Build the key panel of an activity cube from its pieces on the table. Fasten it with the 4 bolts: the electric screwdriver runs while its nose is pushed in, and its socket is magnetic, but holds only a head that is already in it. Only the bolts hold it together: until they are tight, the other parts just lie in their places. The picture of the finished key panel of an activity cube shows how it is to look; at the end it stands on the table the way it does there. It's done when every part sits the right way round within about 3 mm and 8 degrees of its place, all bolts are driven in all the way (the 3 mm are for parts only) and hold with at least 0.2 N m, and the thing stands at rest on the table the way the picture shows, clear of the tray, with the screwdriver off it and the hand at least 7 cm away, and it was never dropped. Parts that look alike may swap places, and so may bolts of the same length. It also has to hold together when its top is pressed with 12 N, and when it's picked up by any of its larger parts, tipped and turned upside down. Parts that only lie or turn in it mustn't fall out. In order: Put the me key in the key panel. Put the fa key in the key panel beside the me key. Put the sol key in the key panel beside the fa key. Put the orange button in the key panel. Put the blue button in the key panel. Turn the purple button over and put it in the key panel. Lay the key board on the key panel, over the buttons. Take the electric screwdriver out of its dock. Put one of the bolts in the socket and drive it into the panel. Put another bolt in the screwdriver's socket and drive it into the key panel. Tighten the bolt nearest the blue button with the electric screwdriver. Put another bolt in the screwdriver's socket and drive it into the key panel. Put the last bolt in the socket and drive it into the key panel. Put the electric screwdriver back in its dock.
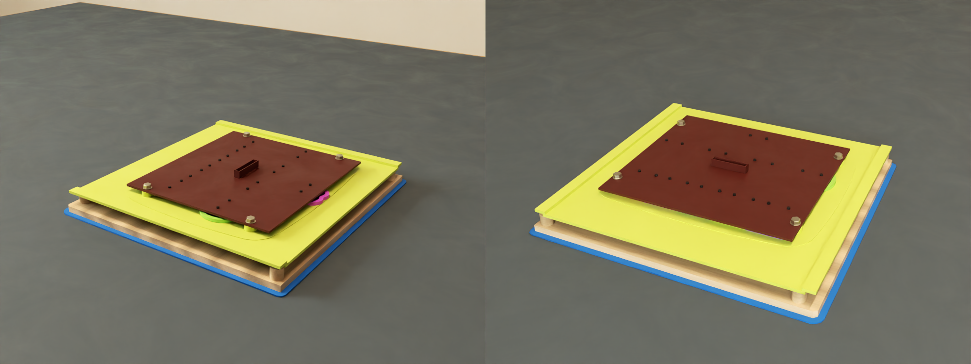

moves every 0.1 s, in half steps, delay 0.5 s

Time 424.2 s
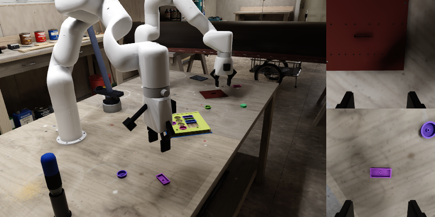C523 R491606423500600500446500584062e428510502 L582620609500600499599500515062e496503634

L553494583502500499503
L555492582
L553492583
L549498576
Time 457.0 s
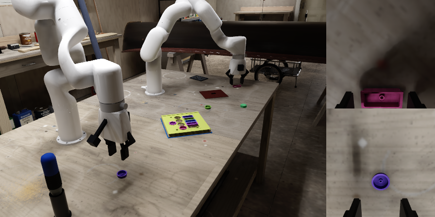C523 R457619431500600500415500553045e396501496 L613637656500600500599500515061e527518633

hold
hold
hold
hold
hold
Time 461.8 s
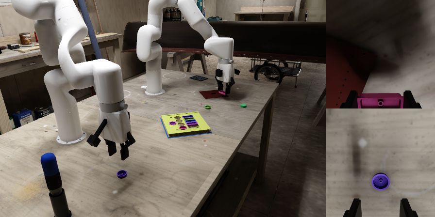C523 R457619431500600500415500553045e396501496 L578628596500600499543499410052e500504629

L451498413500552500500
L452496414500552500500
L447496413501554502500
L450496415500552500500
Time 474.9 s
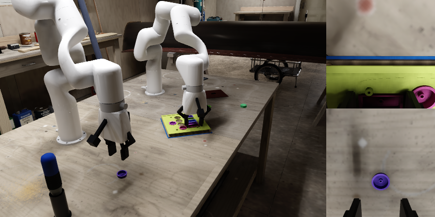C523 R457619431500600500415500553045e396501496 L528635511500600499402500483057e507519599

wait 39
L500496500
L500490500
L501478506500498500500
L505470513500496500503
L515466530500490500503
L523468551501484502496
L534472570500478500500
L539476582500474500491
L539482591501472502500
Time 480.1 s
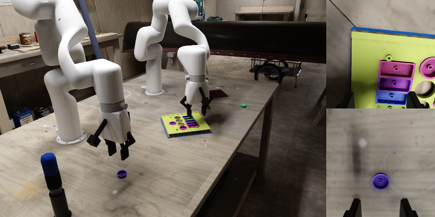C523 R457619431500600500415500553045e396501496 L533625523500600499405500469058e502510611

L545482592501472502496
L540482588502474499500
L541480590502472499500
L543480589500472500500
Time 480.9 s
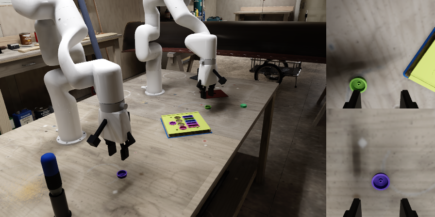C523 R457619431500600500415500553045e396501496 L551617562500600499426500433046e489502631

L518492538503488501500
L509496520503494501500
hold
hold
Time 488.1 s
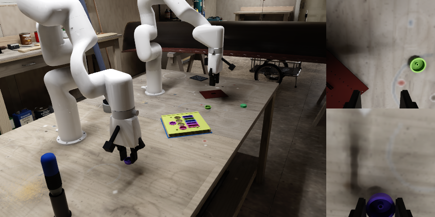C523 R466629445500600500408500539034e402501493 L564611588500600500447500415046e484501637

R556498583500470500500
R555496582502472499500
R555494582502472499500
R551496584500470500500
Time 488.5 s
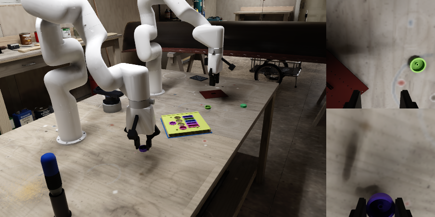C523 R478627462500600500402500519034e403501496 L564611588500600500447500415046e484501637

R552496585500470500500
R552496581500472500500
R555496582500470500500
R554494584499470498500
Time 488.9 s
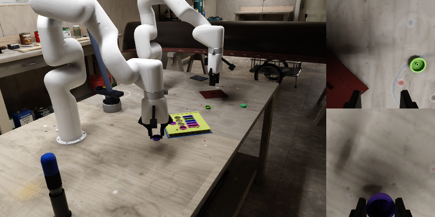C523 R490627479500600500400500498034e408502496 L564611588500600500447500415046e484501637

R553494583499472498500
R549498576502474499500
R542506564500478500500
R531516545500484500500
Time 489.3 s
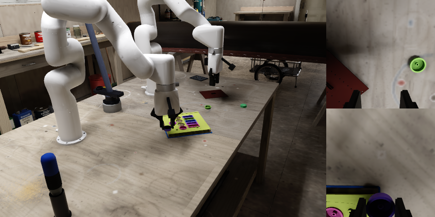C523 R501626498500600500403500475034e415504496 L564611588500600500447500415046e484501637

R519524528500490500500
R511524510
R505520504
R500510500
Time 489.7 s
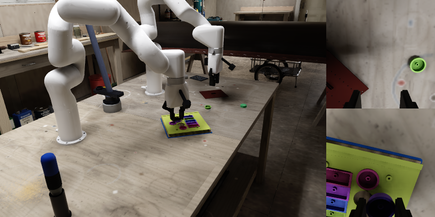C523 R511626513500600500410500457034e424508496 L564611588500600500447500415046e484501637

hold
R500500500
hold
hold
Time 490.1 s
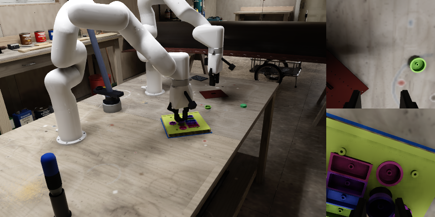C523 R514630517500600500412500453034e429511496 L564611588500600500447500415046e484501637

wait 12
R500502500
R500504500
R500508500
R500508500498500501500
R498506501
hold
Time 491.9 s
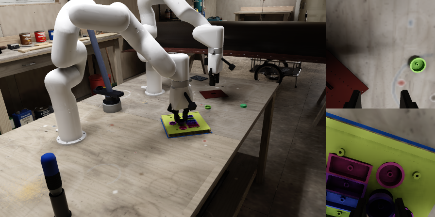C523 R514631517500600500411500454034e429511496 L564611588500600500447500415046e484501637

hold
hold
R500500500
hold
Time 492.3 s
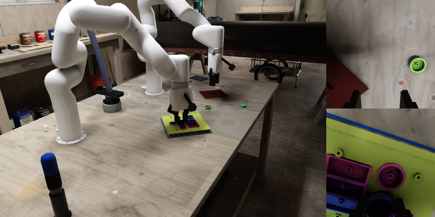C523 R514632517500600499411500454034e430511496 L564611588500600500447500415046e484501637

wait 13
R500502500
R500506500
R500508500
hold
hold
hold
hold
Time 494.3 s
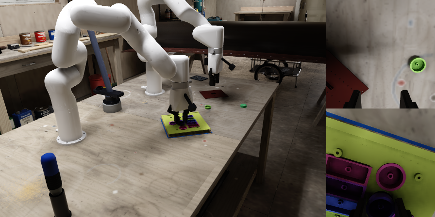C523 R514633517500600499411500454034e431511496 L564611588500600500447500415046e484501637

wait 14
R500502500
R500504500
hold
R500502500500500500515
R500500500500500500505
hold
hold
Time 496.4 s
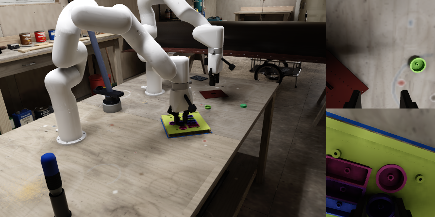C523 R514634517500600499411500454034e431512496 L564611588500600500447500415046e484501637

hold
hold
hold
hold
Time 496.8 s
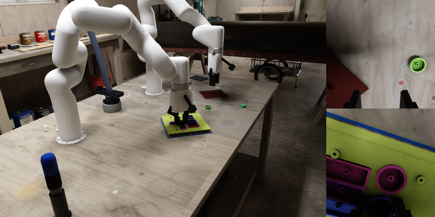C523 R514634517500600499411500454040e431512496 L564611588500600500447500415046e484501637

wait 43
R500498500 L497502495
R500492500 L492504486
R499480498502500499500 L481506472
R499468494505504497500 L472508456
R494454482512510493500 L464514442
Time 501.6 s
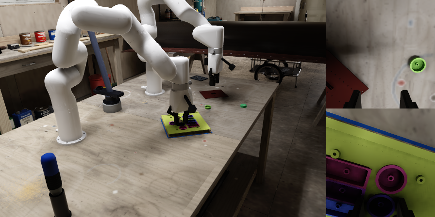C523 R514634517500600499411500454039e431512496 L564611588500600500447500415046e484501637

R489448469520514491500 L463520441
R484442456530520487500 L468520449
R479438448539528484500 L474522460
R476440442545530483500 L488516479
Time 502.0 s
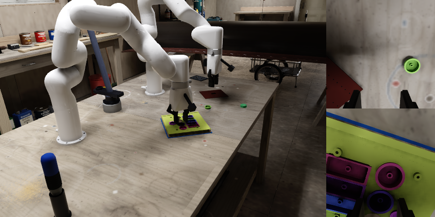C523 R514630517501600501411501455039e428510496 L560613582500600500447500415046e484501636

R474440436548530483500 L495514491
R476438435549530485500 L502508499
R476436440550528490500
R475434438552526490500
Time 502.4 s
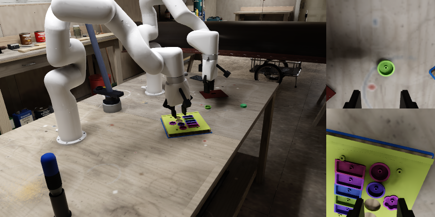C523 R510618509512597519406517470039e414504496 L553617571500600500447500415046e487501633

R476434435555524491500
R476436435554522494500
R473436435555520495500
R473436435558518496500
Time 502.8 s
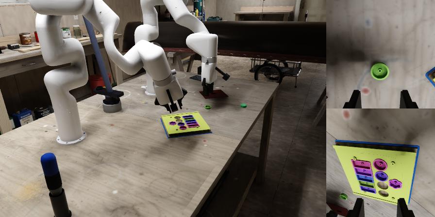C523 R505605496529584547406533500039e402501500 L553619570500600500447500415046e488501632

R474436432559516498500
R477438437559510498500
R474436432560510500500
R474442439557506502500
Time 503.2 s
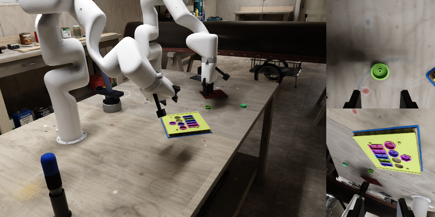C523 R500591483543560568410533528039e400501497 L553619570500600500447500415046e488501632

R476444442551504500500
R478458455541502499500
R485470467530500499500
R493484483519500501500
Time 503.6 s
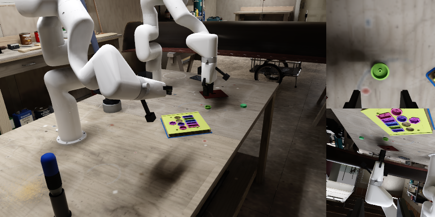C523 R494577469551527581414517548039e404503485 L553619570500600500447500415046e488501632

R498496492
hold
hold
hold
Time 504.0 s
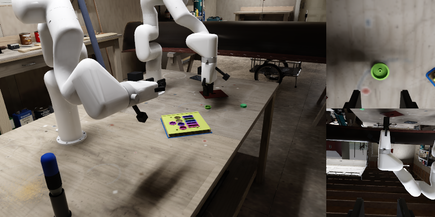C523 R490568459553503585415502553039e406506476 L553619570500600500447500415046e488501632

hold
hold
hold
hold
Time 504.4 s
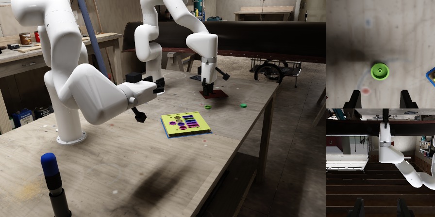C523 R490567458553500585415500553039e407507475 L553619570500600500447500415046e488501632

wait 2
L500508500
L500520500
L498540501
L500550500
L501556502
L503552501499500498500
L500542500
L500530500
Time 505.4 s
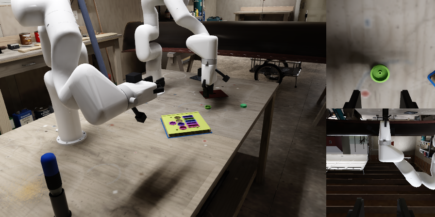C523 R490567458553500585415500553039e407507475 L553623570500600500447500415046e491502630

L500518500
L500512500
hold
hold
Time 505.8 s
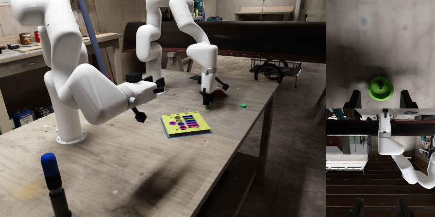C523 R490567458553501585415500553039e407507475 L553635570500600500447500415046e498504626

hold
hold
hold
hold
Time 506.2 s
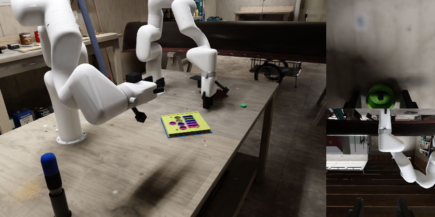C523 R490567458553500585415500553039e407507475 L553637570500600500447500415046e500505624

hold
hold
hold
L500500500500500500481
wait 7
L500500500500500500490
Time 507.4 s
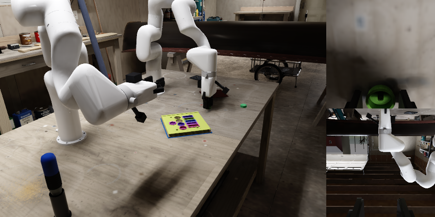C523 R490567458553500585415500553039e407507475 L553637570500600500447500415035e500505624

hold
hold
hold
hold
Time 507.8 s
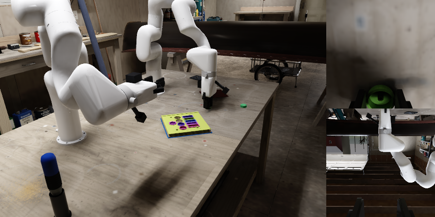C523 R490567458553500585415500553039e407507475 L553637570500600500447500415034e500505624

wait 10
L500498500
L500492500
L499482498
L495474496
L484470489500496500500
L470470476500494500500
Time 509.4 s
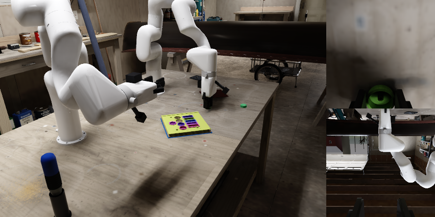C523 R490567458553500585415500553039e407507475 L553637570500600500447500415034e500505624

L453476463501492502500
L440482449501490502500
L429490442500488500500
L426490437500488500500
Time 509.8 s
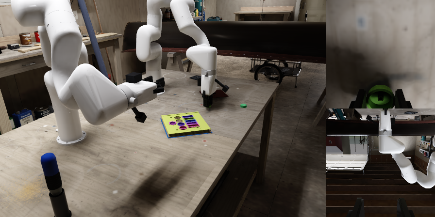C523 R490567458553500585415500553039e407507475 L552633570500600499448500415034e496504627

L427492443500488500500
L425492440500488500500
L425494440500486500500
L428494440500486500500
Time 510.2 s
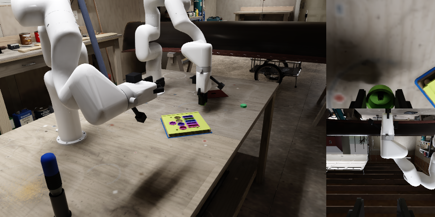C523 R490567458553500585415500553039e407507475 L541628561500600500454499411034e491503627

L437500449500490500500
L447506457498492501500
L463516468498494501500
L477522481500496500500
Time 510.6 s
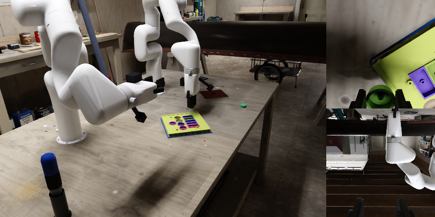C523 R490567458553500585415500553039e407507475 L525626548500600500462500407034e490503624

L490522492
L496516498
L500510500
L500504500
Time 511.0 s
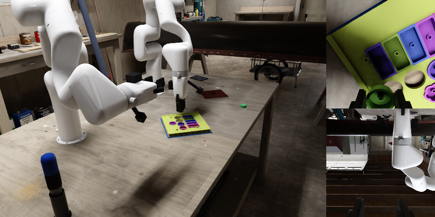C523 R490567458553501585415500553039e407507475 L512627537500600500470500405034e491504619

hold
L500500500
hold
hold
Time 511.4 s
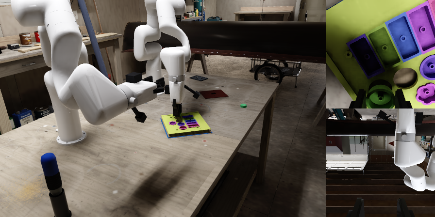C523 R490567458553501585415500553039e407507475 L510631536500600500471500404034e493506616

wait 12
L500506500
L500510500
L498508501
hold
L500500500
hold
hold
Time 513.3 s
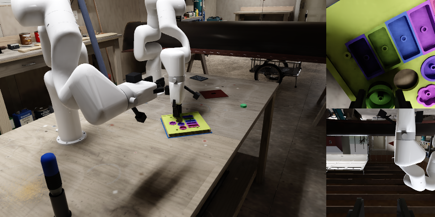C523 R490567458553500585415500553039e407507475 L510632536500600500471500404034e493506616

hold
hold
hold
hold
hold
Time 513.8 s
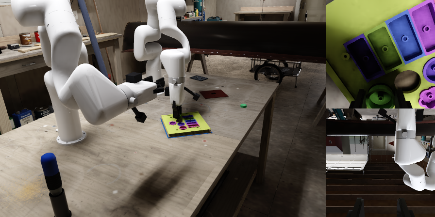C523 R490567458553500585415500553039e407507475 L510632536500600500471500404034e493506615

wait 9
L500502500
L500506500
L500508500
hold
hold
hold
hold
hold
hold
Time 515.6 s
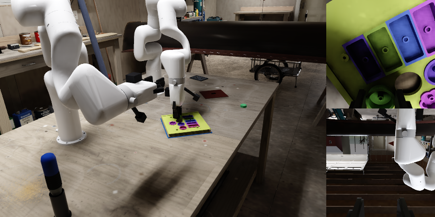C523 R490567458553500585415500553039e407507475 L510634536500600500471500404034e494506615

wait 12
L500504500
L500508500
hold
L500502500500500500515
L500500500500500500505
hold
hold
hold
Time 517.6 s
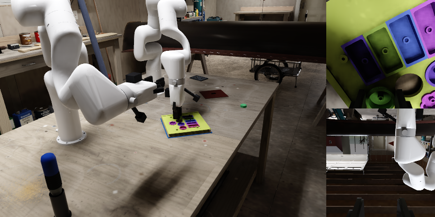C523 R490567458553500585415500553039e407507475 L511635536500600500471500404034e494507614

hold
hold
hold
hold
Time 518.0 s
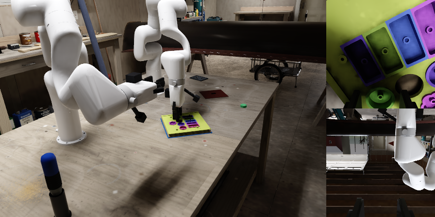C523 R490567458553500585415500553039e407507475 L511634536500600500471500404039e494507614

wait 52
R504500507502500503500 L500496500
R510498517506500510505 L500490500
R523498535514498520500 L506478503500498500500
R532498551519500528500 L516470507
R540500569524500537500 L538466513500494500500
R545498573526500545500 L555472523500490500500
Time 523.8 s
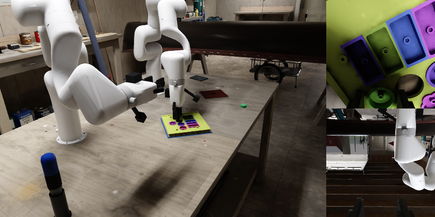C523 R490567458554500584416500554039e407506475 L511635536500600500471500404039e494507614

R548500578528500548500 L577478529500486500500
R549500580530502547503 L585484534500486500504
R549502580529502546500 L593486536500486500500
R550502582529502546500 L595488539500484500500
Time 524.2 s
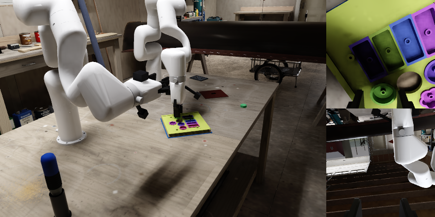C523 R495567467553500585417480552044e407505479 L513630537500600500472500404039e492505618

R546500570525502543500 L591490537500484500500
R541500566523500540500 L597490538500484500500
R529498546517502529500 L594488538500484500500
R519500533511502519500 L594488538500484500500
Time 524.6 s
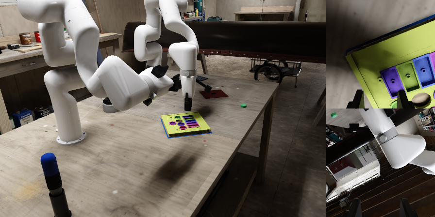C523 R506567484553500585431442543047e407504485 L529625543500600500481500402043e493504622

R510500513505502509500 L592490539500486500500
L592490539500486500500
L595490539502484499500
R500500500 L595488535500484500500
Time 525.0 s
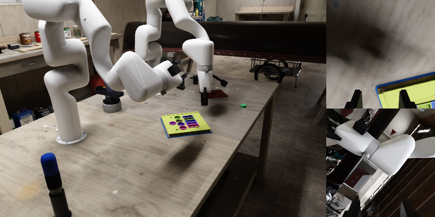C523 R515567498552500585452417530047e408503488 L550623551500600499493499400043e497505623

L594488538500484500500
L596486541500484500500
L585490534500486500500
L578496531500486500500
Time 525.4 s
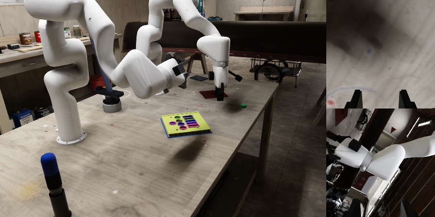C523 R517567502553500585458414527047e408503489 L570620560500600499504499400043e504507622

L561504525500490500500
L541508515500494500500
L520512507
L508510502501498497500
